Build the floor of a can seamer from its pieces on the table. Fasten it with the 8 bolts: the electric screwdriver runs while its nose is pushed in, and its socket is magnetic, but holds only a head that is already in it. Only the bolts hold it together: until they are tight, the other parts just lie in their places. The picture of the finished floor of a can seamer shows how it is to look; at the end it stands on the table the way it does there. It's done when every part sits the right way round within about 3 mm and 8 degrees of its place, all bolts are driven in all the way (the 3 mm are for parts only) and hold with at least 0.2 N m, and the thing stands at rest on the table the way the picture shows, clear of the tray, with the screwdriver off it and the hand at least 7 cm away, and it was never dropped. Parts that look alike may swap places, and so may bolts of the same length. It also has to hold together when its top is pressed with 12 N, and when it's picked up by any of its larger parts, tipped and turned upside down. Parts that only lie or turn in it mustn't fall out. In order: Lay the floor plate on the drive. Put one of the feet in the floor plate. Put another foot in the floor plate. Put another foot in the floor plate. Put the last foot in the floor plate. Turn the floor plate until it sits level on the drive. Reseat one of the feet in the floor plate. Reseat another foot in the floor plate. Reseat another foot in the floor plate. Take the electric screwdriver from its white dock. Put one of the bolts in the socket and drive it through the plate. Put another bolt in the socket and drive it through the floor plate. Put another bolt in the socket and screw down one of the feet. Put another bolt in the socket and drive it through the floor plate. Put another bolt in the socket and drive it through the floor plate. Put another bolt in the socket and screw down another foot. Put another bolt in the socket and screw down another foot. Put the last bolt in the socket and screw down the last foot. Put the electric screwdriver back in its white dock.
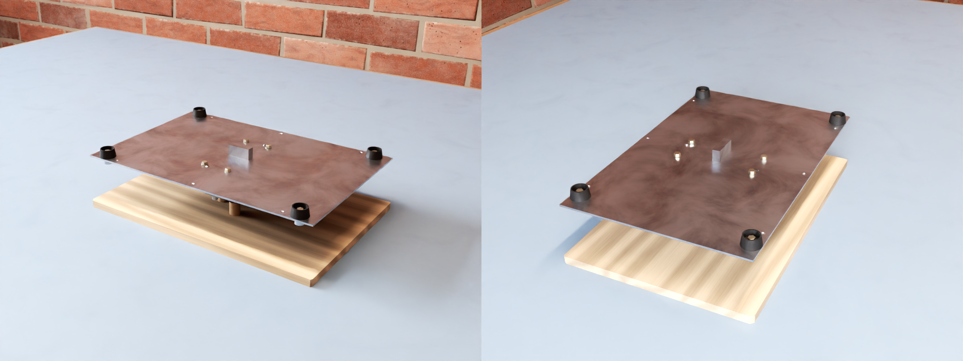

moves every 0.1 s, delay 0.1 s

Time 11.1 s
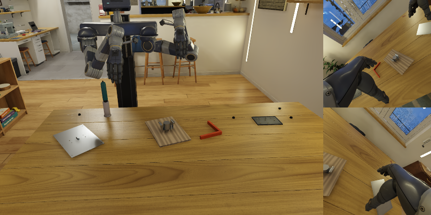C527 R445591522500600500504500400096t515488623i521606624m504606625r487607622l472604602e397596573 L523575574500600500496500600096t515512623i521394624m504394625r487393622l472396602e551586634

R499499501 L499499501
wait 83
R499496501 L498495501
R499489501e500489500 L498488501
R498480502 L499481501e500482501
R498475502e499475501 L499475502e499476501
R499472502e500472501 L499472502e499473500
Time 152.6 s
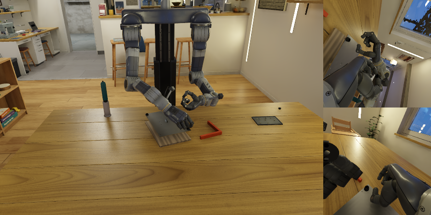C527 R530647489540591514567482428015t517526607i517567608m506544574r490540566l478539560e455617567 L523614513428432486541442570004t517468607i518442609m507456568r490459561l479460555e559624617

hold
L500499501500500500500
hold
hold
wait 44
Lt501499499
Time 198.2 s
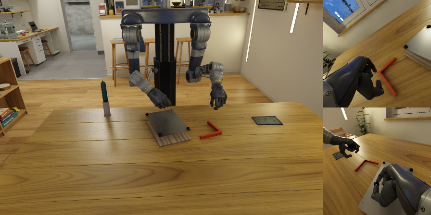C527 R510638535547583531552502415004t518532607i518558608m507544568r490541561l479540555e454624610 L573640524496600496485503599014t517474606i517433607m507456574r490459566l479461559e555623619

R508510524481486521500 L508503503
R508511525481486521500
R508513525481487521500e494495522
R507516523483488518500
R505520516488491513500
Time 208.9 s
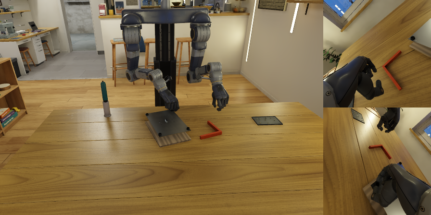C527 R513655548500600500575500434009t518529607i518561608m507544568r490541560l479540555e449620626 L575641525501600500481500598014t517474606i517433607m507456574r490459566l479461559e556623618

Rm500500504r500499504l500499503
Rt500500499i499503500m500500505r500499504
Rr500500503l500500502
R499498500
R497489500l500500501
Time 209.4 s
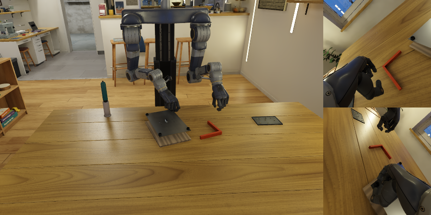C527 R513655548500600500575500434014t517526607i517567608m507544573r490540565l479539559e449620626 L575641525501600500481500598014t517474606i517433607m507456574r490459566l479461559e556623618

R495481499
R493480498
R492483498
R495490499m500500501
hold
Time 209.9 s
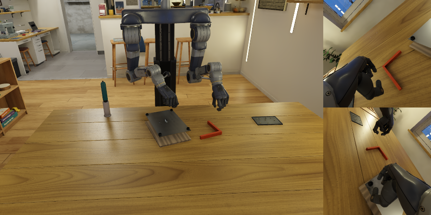C527 R510647547500600500575500434014t517527606i517567608m507544574r490541566l479539559e450621623 L575641525501600500481500598014t517474606i517433607m507456574r490459566l479461559e556623618

R499500500
hold
hold
hold
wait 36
B499502500
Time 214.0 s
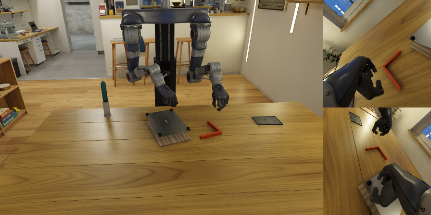C527 R510646547500600500575500434014t517527606i517567608m507544574r490541566l479539559e450621623 L575641525501600500481500598014t517474606i517433607m507456574r490459566l479461559e556623618

B497508500
B494518500
B490529500
B487540500
B484548500
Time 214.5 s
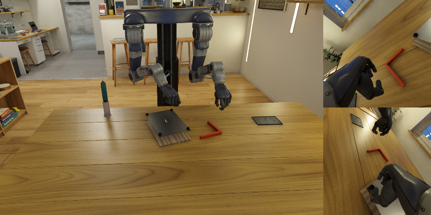C527 R518647550500600500575500434014t517527606i517567608m507544574r490541566l479539559e462621628 L584641528501600500481500598014t517474606i517433607m507456574r490459566l479461559e567623623

B481554500
B480559500
B479561500
B479562500
B479561500
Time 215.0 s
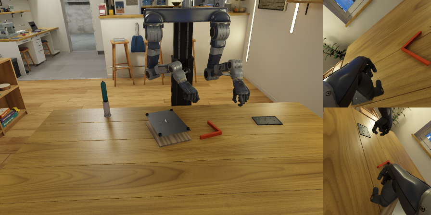C527 R550646563500600500575500434014t517527606i517567608m507544574r490541566l479539559e493621640 L615641540501600500481500598014t517474606i517433607m507456574r490459566l479461559e599623635

B481557500
B483551500
B485545500
B487537500
B491526500
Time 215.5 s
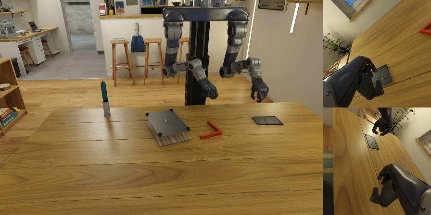C527 R578646573499600500575501434014t517527606i517567608m507544574r490541566l479539559e520621650 L643641551500600500481500598014t517474606i517433607m507456574r490459566l479461559e625623645

B495515500
hold
hold
hold
hold
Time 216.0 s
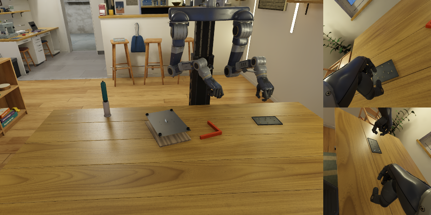C527 R583646575500600500575500434014t517527606i517567608m507544574r490541566l479539559e523621652 L648641553501600500481500598014t517474606i517433607m507456574r490459566l479461559e629623647

hold
hold
hold
hold
hold
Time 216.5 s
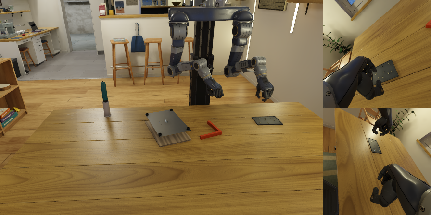C527 R583646575500600500575500434014t517527606i517567608m507544574r490541566l479539559e523621652 L649641553501600500481500598014t517474606i517433607m507456574r490459566l479461559e629623647

hold
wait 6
Rt500498504i499503505m499500503r500499501
Rt500489513i499514514m499501518r500498512l500499504
Rt501478517i501528516m498520540r498508536l500500524
Rt501469513i503531510m498553546r497542553l497522545
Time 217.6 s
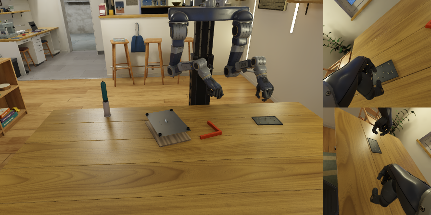C527 R583646575500600500575500434025t518520615i516577619m506543586r490538573l479538562e523621652 L648641553501600500481500598014t517474606i517433607m507456574r490459566l479461559e629623647

Rt499472504i505520503m499554531r497560543l492556541
Rt498483499r498556520l492563519
Rt497492498i502504499m500519500r501528502l495544498
Rm500510499r501514498l500516494
Rl501506497
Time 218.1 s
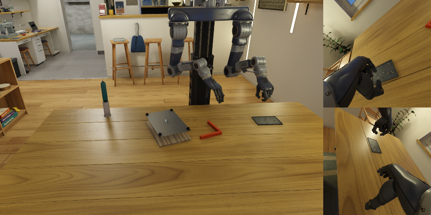C527 R583646575500600500575500434096t516489623i521604625m504602625r487602623l471601604e523621652 L648641553501600500481500598014t517474606i517433607m507456574r490459566l479461559e629623647

Rm500502500r500504499
hold
hold
R495500505
R486500514
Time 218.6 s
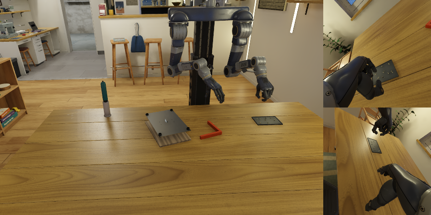C527 R583646575500600500575500434096t515488623i521606624m504606625r488607622l472603603e523621653 L648641553501600500481500598014t517474606i517433607m507456574r490459566l479461559e629623647

R477499523
R470499530
R470500531
R476500524
R484500515
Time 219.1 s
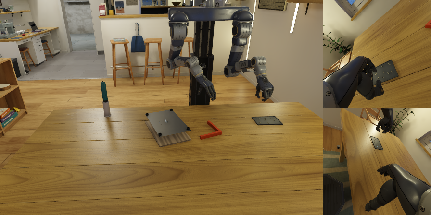C527 R570646589500600500575500434096t515488623i521606624m504606625r488607622l472603603e521608675 L648641553501600500481500598014t517474606i517433607m507456574r490459566l479461559e629623647

R493500506
hold
R500500500
hold
hold
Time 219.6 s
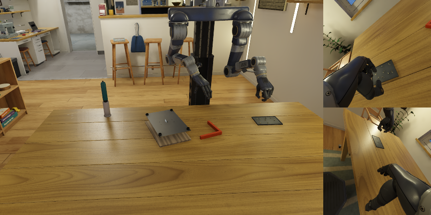C527 R567646591500600500575500434096t515488623i521606624m504606625r488607622l472603603e520606678 L648641553501600500481500598014t517474606i517433607m507456574r490459566l479461559e629623647

hold
R497501499499501501500
R491504495498503502500
R483507489497506504500e499500500
R475510484496508506500
R466513480494510509500e497499500
R457514477492512511500e495498501
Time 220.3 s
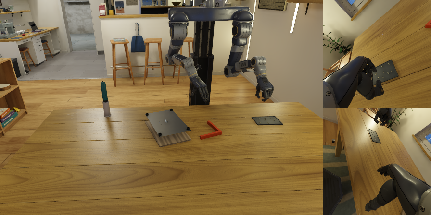C527 R558650585492600495568502427096t515488623i521606624m504606625r488607622l472603603e520606678 L648641553501600500481500598014t517474606i517433607m507456574r490459566l479461559e629624647

R448513475490513512500e495498502
R439510474488514514500e496498502
R432506474486514516500e496497502
R425501475485513518500e496497502
R420496477484512520500e495497501
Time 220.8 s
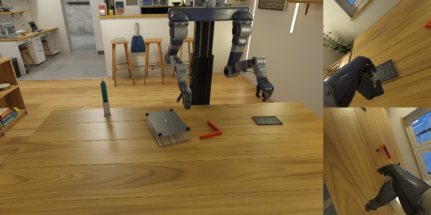C527 R525655570464591481547500412096t515488623i521606624m504606625r488607622l473603603e517605679 L648641553501600500481500598014t517474606i517433607m507456574r490459566l479461559e629624646

R417489481483510521500e495497501
R416481485483507522500e496498502
R416475488483505523500m498502500e497499500
R421471493485503523500m498501500
R428468498487500522500e498500499
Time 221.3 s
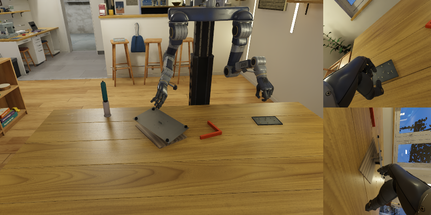C527 R479645561430562464537488408096t515488623i521606624m505606625r488607622l473603603e513604679 L648641553501600500481500598014t517474606i517433607m507456574r490460566l478461559e629623647

R435466502489498522500
R442466506491496521500
R448468510494495519500e496500498
R454471512497494517500e496501497
R460474514500494515500e496502497
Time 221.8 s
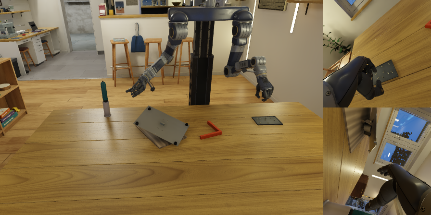C527 R446626563417526451547489413096t515488623i521606624m504606625r488607622l473603603e509603678 L648641553501600500481500598014t517474606i517433607m507456574r490460566l478461559e629623647

R465477516501494513500
R469481517502494511500e496501497
R473484518503495510500e497503495
R477487518504496507500e497502496
R480490517505497505500e496501497
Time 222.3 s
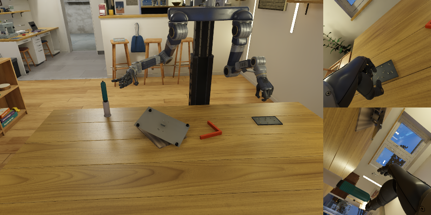C527 R428615571419510443558504419096t515488623i521606624m504606625r488607622l473603603e506603677 L648641553501600500481500598014t517474606i517433607m507456574r490460566l478461559e629623647

R484492515505498504500e496500498
R487494514504499503500e497500499
R490495511503499502500
R494496508e498501499
R497497505501500501500
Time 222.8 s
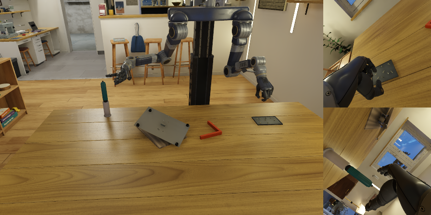C527 R420612578420510440560513421096t515488623i521606624m504606625r488607622l473603603e504603676 L648641553501600500481500598014t517474606i517433607m507456574r490460566l478461559e629624647

hold
hold
hold
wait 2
R500500501
R500508501
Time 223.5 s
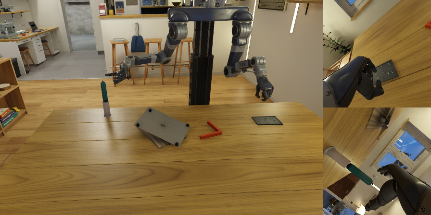C527 R420612579420510441560514421096t515488623i521606624m504606625r488607622l473603603e504603676 L648641553501600500481500598014t517474606i517433607m507456574r490460566l478461559e629624646

R501517501
R501527501
R501534501
R501531500
R501522500e507510488
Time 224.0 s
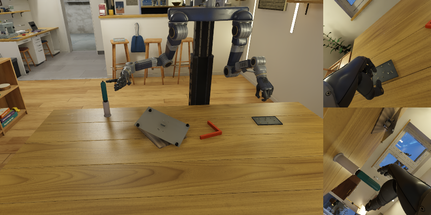C527 R420626579420510441560514421096t515488623i521606624m504606625r488607622l473603603e508609671 L648641553501600500481500598014t517474606i517433607m507456574r490460566l478461559e629624646

R501511501
R501503501
R500500501500500500500
hold
hold
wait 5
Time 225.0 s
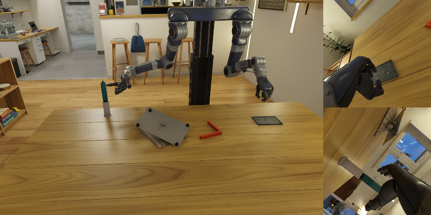C527 R420629579420510441560514421096t515488623i521606624m504606625r488607622l473603603e509611669 L648641553501600500481500598014t517474606i517433607m507456574r490460566l478461559e629624647

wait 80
R503499503
R510497509
R518493514
R527485513
R533477509
R537473504
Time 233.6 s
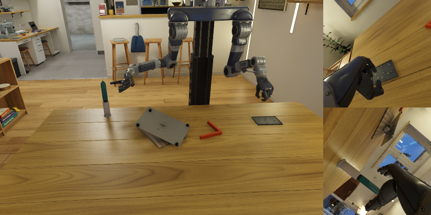C527 R429625584420510441560514421096t515488623i521606624m504606625r488607622l473603603e520609675 L648641553501600500481500598014t517474606i517433607m507456574r490460566l478461559e629624647

R538471502
R538471502
R537472502e527485515
R537472503
R534474503
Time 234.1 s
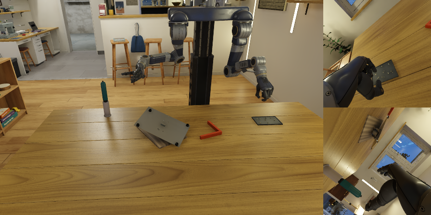C527 R449609585420510441560514421096t515488623i521606624m504606625r488607622l473603603e535600684 L648641553501600500481500598014t517474606i517433607m507456574r490460566l478461559e629623647

R527480502
R518486501
R508493500
hold
hold
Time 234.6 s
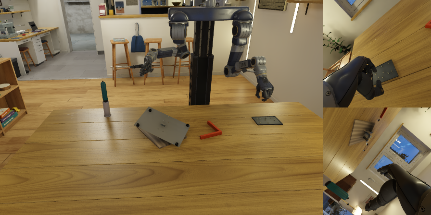C527 R460601586420510441560514421096t515488623i521606624m504606625r488607622l473603603e541595687 L648641553501600500481500598014t517474606i517433607m507456574r490460566l478461559e629623647

hold
R500500501
hold
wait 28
B501498500
B506490500
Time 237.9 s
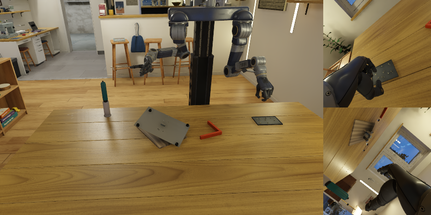C527 R459601586420510441560514421096t515488623i521606624m504606625r488607622l473603603e541595687 L648641553501600500481500598014t517474606i517433607m507456574r490460566l478461559e629623646

B514478499
B519471499
R494504496500500499500 B517474499
B510485499
hold
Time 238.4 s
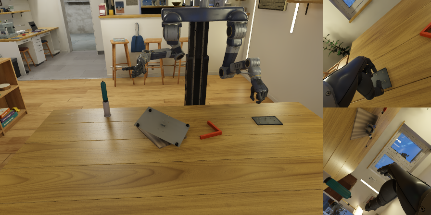C527 R446603577420511441560513421096t515488623i521606624m504606625r488607622l473603603e530595679 L635641544502600500482500598014t517474606i517433607m507456574r490460566l478461559e617623638

hold
hold
hold
hold
hold
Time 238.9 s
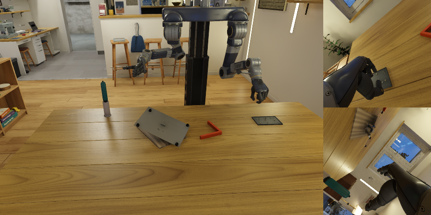C527 R448601579420510441560514421096t515488623i521606624m504606625r488607622l473603603e530595679 L637641545501600500482500598014t517474606i517433607m507456574r490460566l478461559e618623639

hold
hold
hold
hold
hold
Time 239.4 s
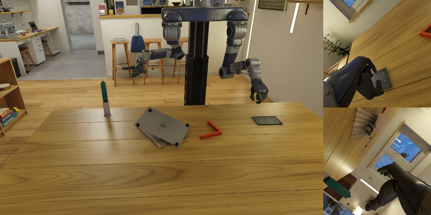C527 R448601579420510441560514421096t515488623i521606624m504606625r488607622l473603603e530595679 L637641545501600500482500598014t517474606i517433607m507456574r490460566l478461559e618623638

hold
R500499499499500500500
R500496496498500499500e495500501
R499493493496500498500e490499503
R499490490494499498500e486499503
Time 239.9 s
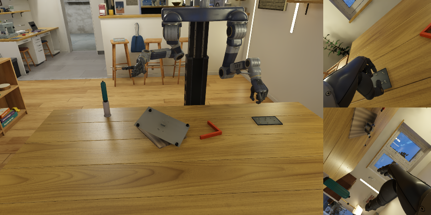C527 R448600577420509440560510421096t515488623i521606624m504606625r488607622l473603603e528595679 L637641545501600500482500598014t517474606i517433607m507456574r490460566l478461559e618623638

R499487486493499497500e483500503
R499484483492499496500e478500502
R500483480490499494500e475500502
R500482478489499492500e471500500
R501481475489499491500e468501498
